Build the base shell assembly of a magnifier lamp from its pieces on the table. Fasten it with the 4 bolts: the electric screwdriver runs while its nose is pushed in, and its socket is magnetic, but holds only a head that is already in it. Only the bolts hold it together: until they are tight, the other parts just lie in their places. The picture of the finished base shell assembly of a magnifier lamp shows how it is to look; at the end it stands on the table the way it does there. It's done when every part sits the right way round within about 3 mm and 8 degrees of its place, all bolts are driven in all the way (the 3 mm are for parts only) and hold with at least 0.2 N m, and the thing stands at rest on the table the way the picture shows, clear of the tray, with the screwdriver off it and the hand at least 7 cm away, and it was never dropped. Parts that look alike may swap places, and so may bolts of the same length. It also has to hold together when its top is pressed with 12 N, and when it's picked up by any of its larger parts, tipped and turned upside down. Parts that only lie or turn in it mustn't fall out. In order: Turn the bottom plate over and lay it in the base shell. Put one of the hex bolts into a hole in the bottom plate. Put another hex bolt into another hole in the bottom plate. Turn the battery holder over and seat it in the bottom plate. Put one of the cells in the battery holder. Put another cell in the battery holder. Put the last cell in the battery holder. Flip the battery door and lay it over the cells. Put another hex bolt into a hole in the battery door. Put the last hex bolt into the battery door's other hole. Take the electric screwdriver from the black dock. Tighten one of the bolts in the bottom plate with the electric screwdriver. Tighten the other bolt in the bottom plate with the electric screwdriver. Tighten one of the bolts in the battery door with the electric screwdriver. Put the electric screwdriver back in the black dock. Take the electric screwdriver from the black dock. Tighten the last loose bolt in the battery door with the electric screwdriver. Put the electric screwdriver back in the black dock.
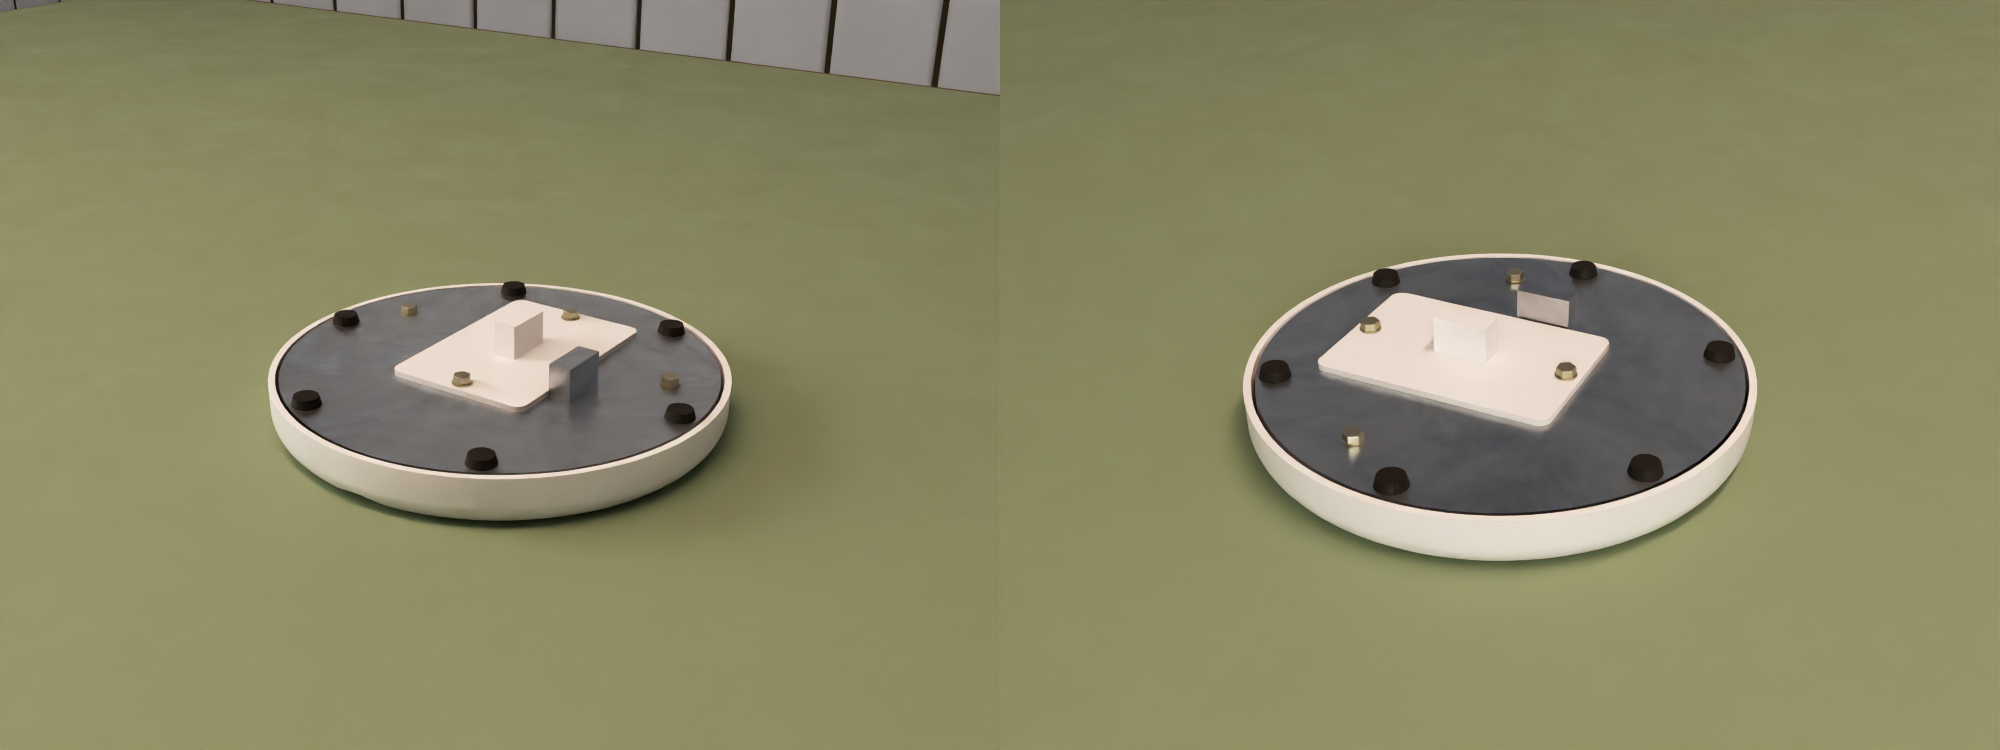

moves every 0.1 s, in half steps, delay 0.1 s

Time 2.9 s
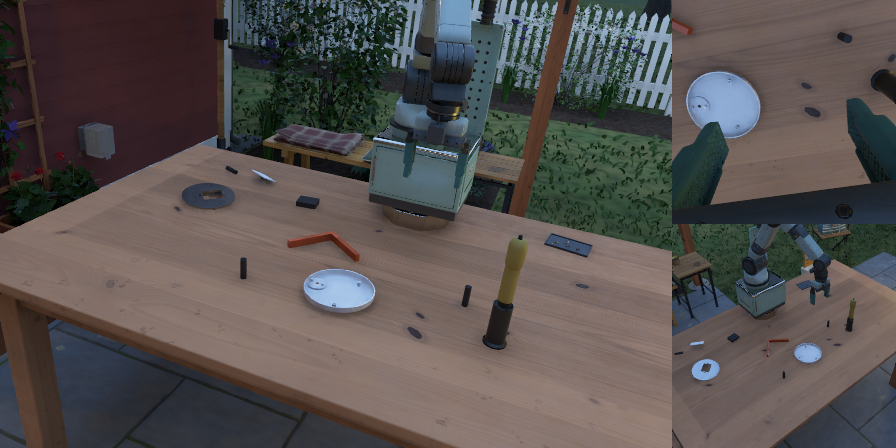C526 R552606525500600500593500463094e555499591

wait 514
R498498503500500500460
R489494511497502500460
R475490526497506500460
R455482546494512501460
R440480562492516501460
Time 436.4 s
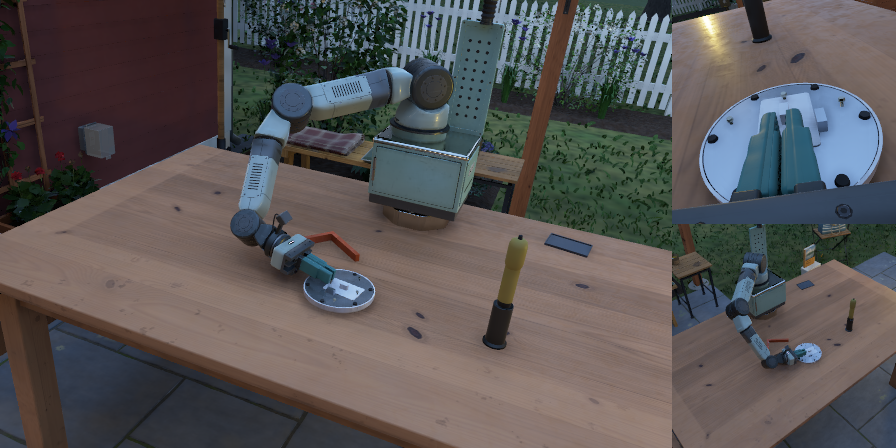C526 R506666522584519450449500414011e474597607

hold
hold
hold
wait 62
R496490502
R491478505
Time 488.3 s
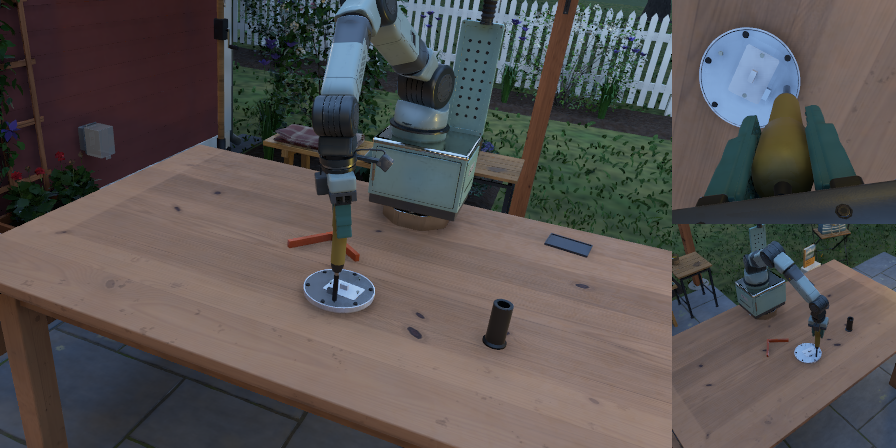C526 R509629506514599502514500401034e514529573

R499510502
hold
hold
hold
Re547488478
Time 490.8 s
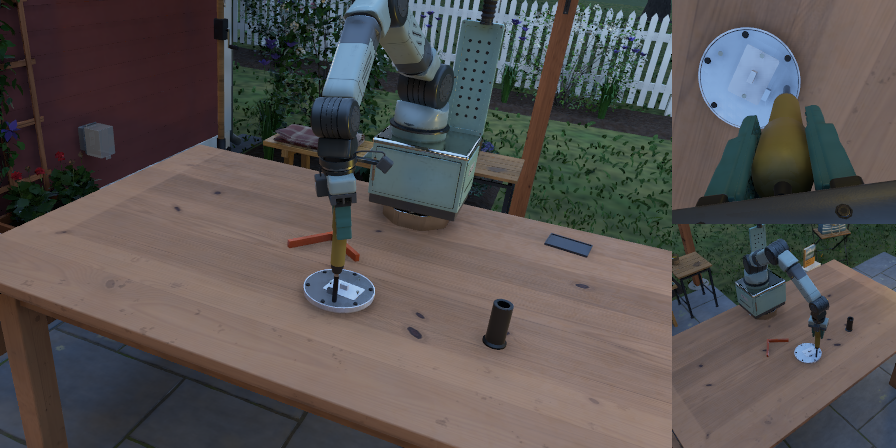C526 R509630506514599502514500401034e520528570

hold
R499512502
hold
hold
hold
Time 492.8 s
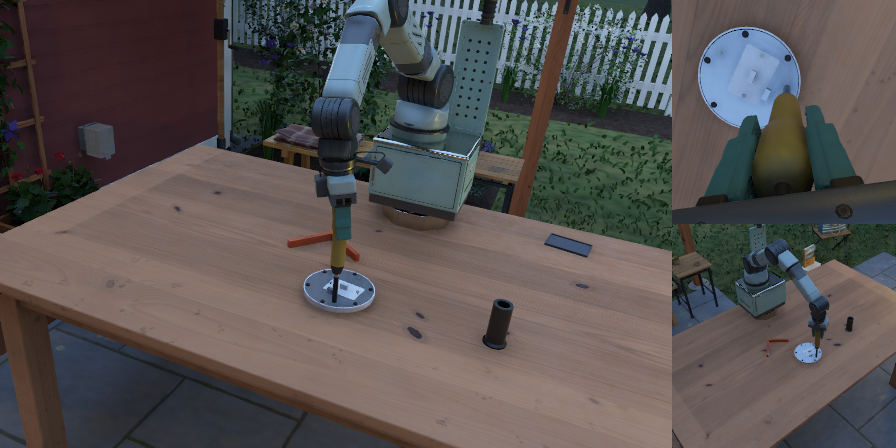C526 R509630506514599502514500401035e520528570

Re559496470
hold
R503512500
hold
R500512503
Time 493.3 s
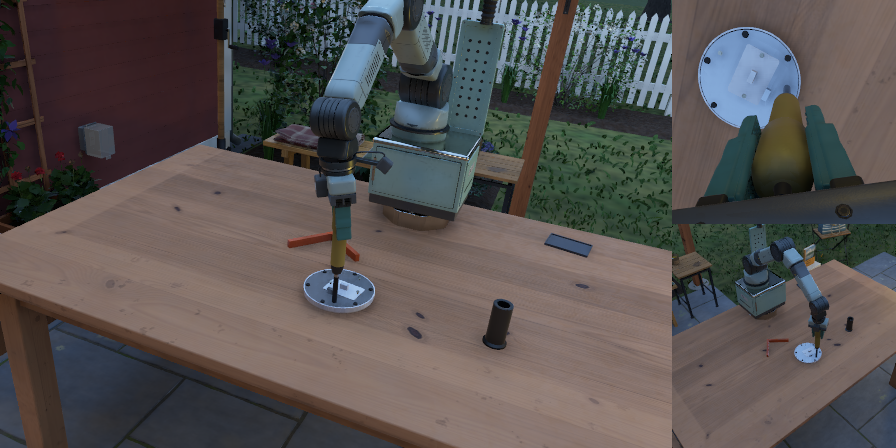C526 R509630506514599503514501401035e527527567

hold
R500508503
R500502500
R500500500500498500500
R500500500500494500500
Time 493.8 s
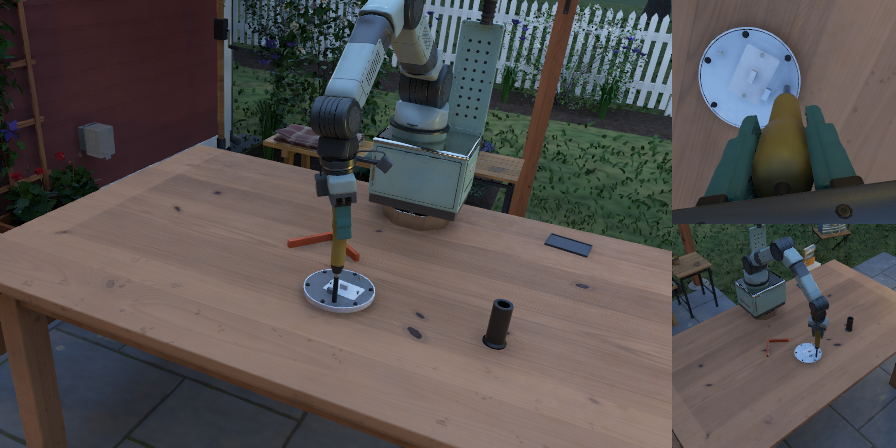C526 R509630506514599502515500401035e527527567

R502496501500492500500
R502488501
R500486503
hold
hold
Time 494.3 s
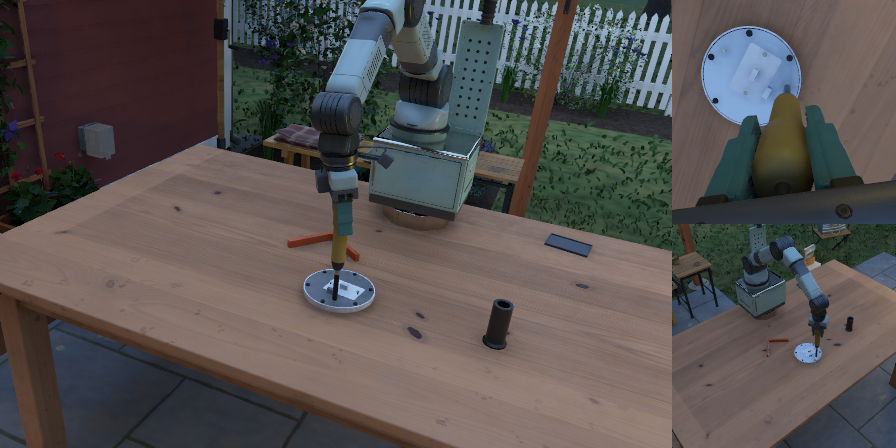C526 R509628506514599503518500402035e527526568

hold
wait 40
R500496500
R500488500
R500478500
R508472519
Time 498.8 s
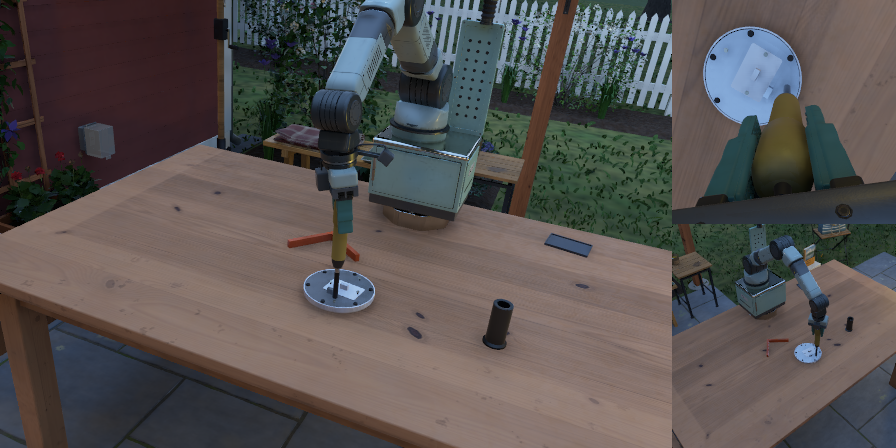C526 R509626506514599503518500402035e528525568

R521470541
R533476566
R540486579500500500500
R539498578
R533504568
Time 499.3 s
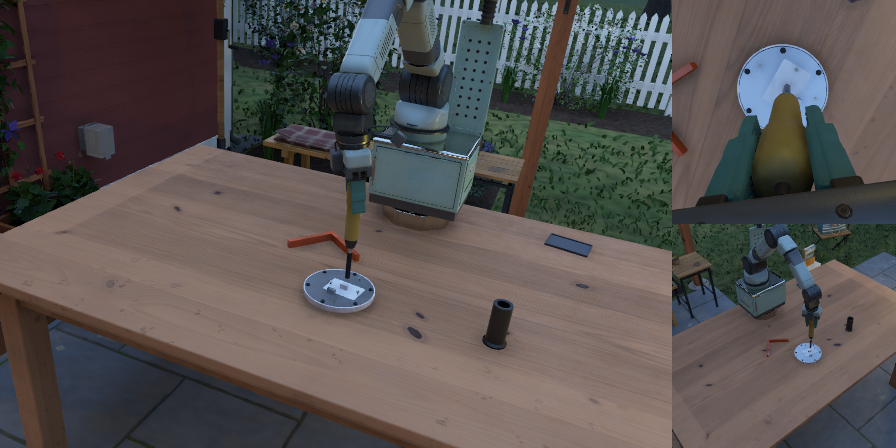C526 R516622521513599502518500402034e532514577

R522512547
R512518524
R504514508
hold
hold
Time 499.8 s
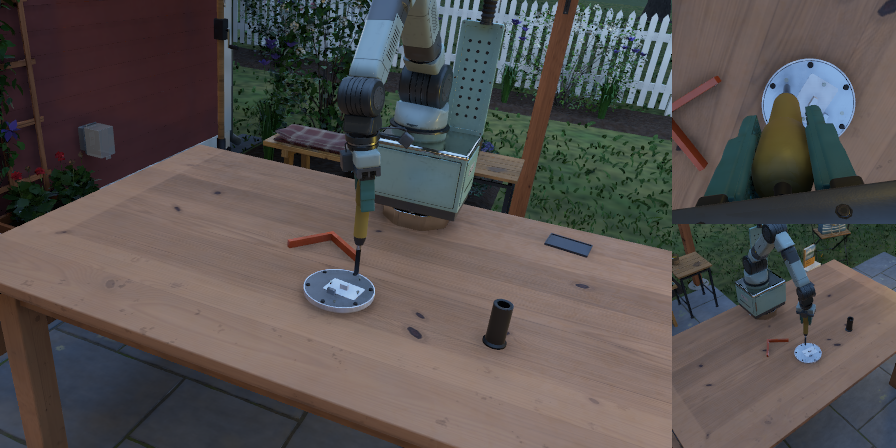C526 R520625529514599503518500402034e534510581

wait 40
R502500501
R504502501
R509502502
R510504500
R509504502
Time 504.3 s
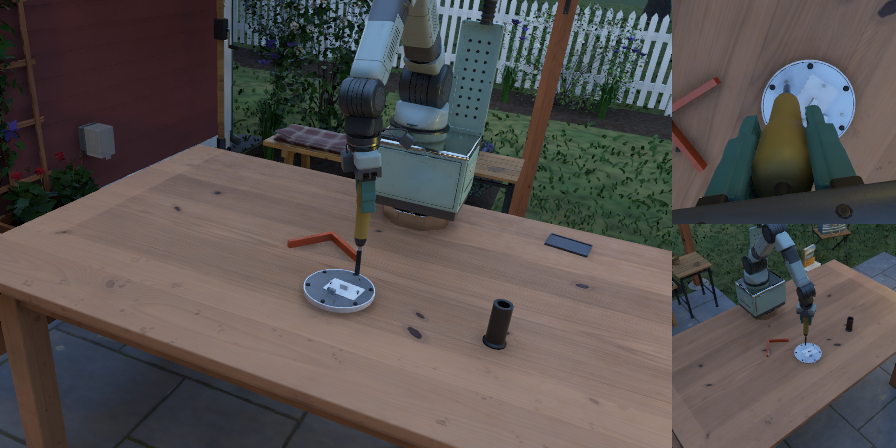C526 R521626529513599503518500402034e534510581

R506506502
R504504501
R502504501
R502504501
R500504500
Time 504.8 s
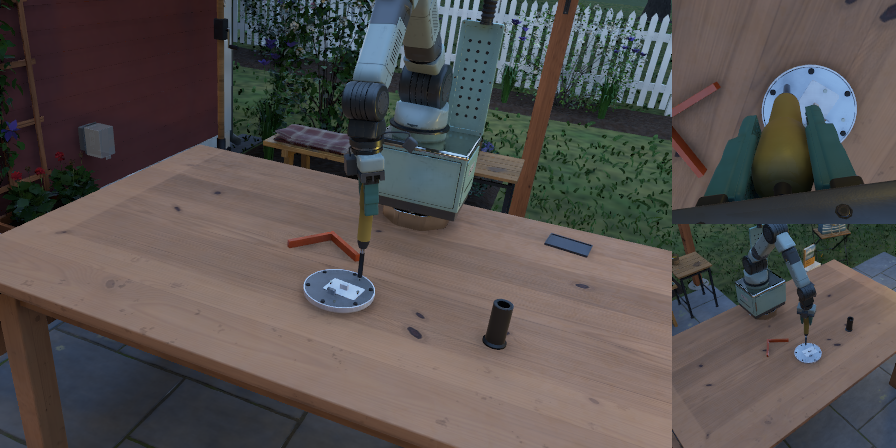C526 R523628530514599503518500402034e534510580

R500504500
R498504499
R500498500
hold
hold
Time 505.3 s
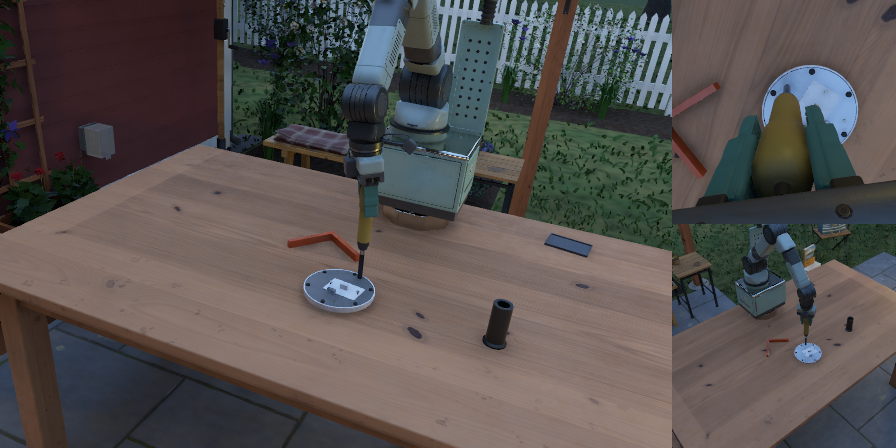C526 R523628529514599503518500402034e534510580

hold
hold
hold
hold
hold
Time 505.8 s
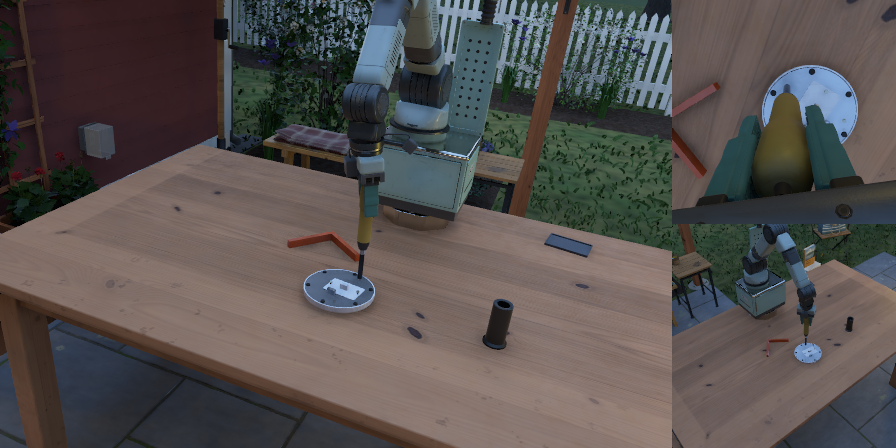C526 R523628530513599503518500402034e534510580

hold
hold
hold
hold
hold
hold
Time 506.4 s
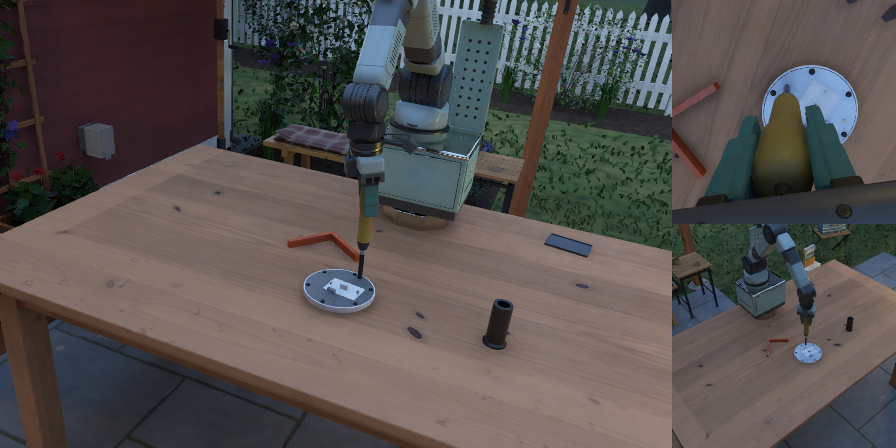C526 R523628530514599503518500402034e534510580

hold
hold
R498500499
R498504499
R499510502
